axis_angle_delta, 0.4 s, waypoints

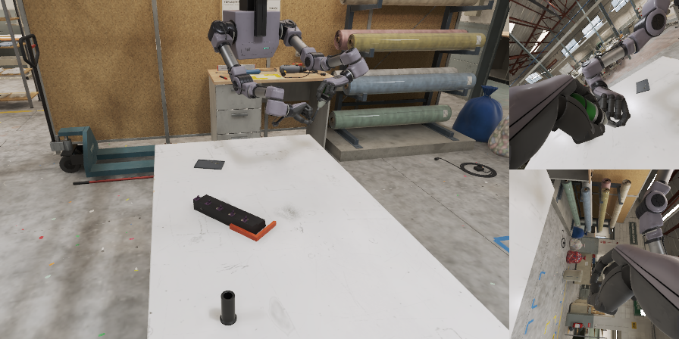R 648 1 271, 55 67 -50, -65 72 24, 0, tips 15 40 108, 21 51 109, 5 45 63, -12 43 56, -28 41 51. L 648 50 377, -4 -38 -92, 8 92 -38, 28, tips 15 -25 124, 22 -68 125, 5 -68 125, -12 -43 56, -28 -40 51. Base. Camera 1950 -1024 831, -78 43 -45, 47 88 2

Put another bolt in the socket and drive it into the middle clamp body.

right position: 0.0 0.0 0.0; rotation: -0.03 0.04 -1.00 0.5; gripper: 0.0; thumb: 0.1 0.4 -0.2; index: 0.0 -0.4 -0.2; middle: 0.0 0.0 0.1; ring: 0.0 0.0 0.0; little: 0.0 0.0 0.0
left position: 0.1 0.1 0.3; rotation: -0.38 0.83 -0.39 0.1; gripper: 1.3; thumb: 0.5 -3.4 -1.3; index: -0.1 2.1 -0.7; middle: -0.1 1.8 -0.8; ring: 0.0 0.1 0.1; little: 0.1 0.1 0.1
base: 0.0 0.0 0.0
